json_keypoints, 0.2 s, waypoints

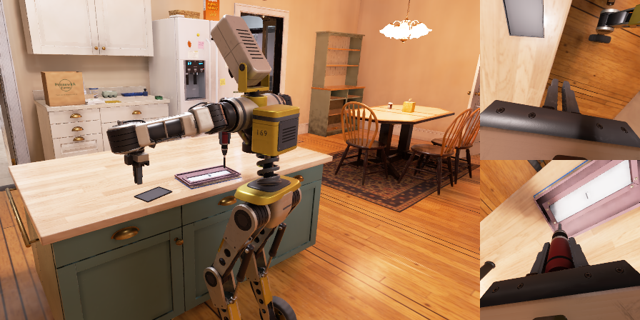R 435 -273 177, 0 0 -100, 50 86 0, 35. L 361 325 139, 0 0 -100, -100 9 0, 9. Base. Camera -730 1027 620, 60 -74 -30, -77 -63 2
{"right": {"points": [434.9, -273.3, 297.4, 420.8, -296.7, 177.4, 448.2, -249.5, 177.3]}, "left": {"points": [361.1, 325.2, 259.4, 346.4, 326.6, 139.5, 375.7, 323.9, 139.4]}, "base": [0.0, 0.0, 0.000]}

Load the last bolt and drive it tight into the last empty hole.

{"right": {"points": [433.4, -273.7, 299.4, 428.5, -281.9, 179.4, 438.7, -264.7, 179.5]}, "left": {"points": [360.4, 325.5, 259.0, 345.6, 327.0, 139.0, 375.1, 324.1, 139.0]}, "base": [0.0, 0.0, -0.001]}
